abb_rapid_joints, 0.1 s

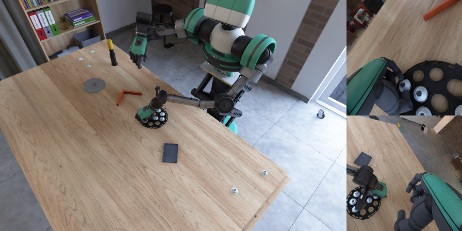R joints 69 49 -29 114 73 -97 16, 490 -181 1094, 0 0 -100, 84 53 0, 26, tips 16 18 107, 17 76 108, 6 44 74, -10 40 66, -21 39 60. L joints 48 -1 -50 71 20 -63 14, 561 -112 768, 1 0 -100, -82 57 -1, 14, tips 17 -27 107, 17 -67 108, 6 -45 65, -10 -42 57, -22 -41 52. Torso joints 231. Base. Camera 1018 608 1774, -45 -48 -75, -73 68 1
T_ROB_R: MoveAbsJ [68.9,48.6,-29.1,114.4,73.1,-96.6,15.9], vmax, fine, tool0;
T_ROB_R: g_MoveTo 26.4;
T_ROB_R: Set_thumb [15.8,18.4,106.6];
T_ROB_R: Set_index [16.6,76.0,107.8];
T_ROB_R: Set_middle [6.3,43.6,74.0];
T_ROB_R: Set_ring [-9.7,40.4,66.0];
T_ROB_R: Set_little [-21.5,39.0,60.1];
T_ROB_L: MoveAbsJ [47.9,-1.0,-50.0,71.4,20.3,-62.6,14.1], vmax, fine, tool0;
T_ROB_L: g_MoveTo 13.7;
T_ROB_L: Set_thumb [16.6,-27.0,106.8];
T_ROB_L: Set_index [17.2,-66.6,107.8];
T_ROB_L: Set_middle [6.4,-44.8,64.8];
T_ROB_L: Set_ring [-10.4,-41.9,57.3];
T_ROB_L: Set_little [-21.8,-40.8,51.9];
Set_torso [231.4];
Set_base [0.0,0.0,0.0];

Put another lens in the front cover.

T_ROB_R: g_MoveTo 26.9;
T_ROB_R: Set_thumb [15.9,17.8,106.7];
T_ROB_R: Set_middle [6.3,43.6,74.1];
T_ROB_R: Set_little [-21.0,38.7,59.7];
T_ROB_L: MoveAbsJ [47.8,-0.8,-50.0,71.3,20.5,-62.3,13.9], vmax, fine, tool0;
T_ROB_L: g_MoveTo 0.0;
T_ROB_L: Set_thumb [16.3,-31.0,105.3];
T_ROB_L: Set_index [18.3,-62.9,105.9];
T_ROB_L: Set_middle [6.4,-44.8,65.4];
T_ROB_L: Set_ring [-10.6,-41.7,57.5];
T_ROB_L: Set_little [-21.5,-40.8,51.8];
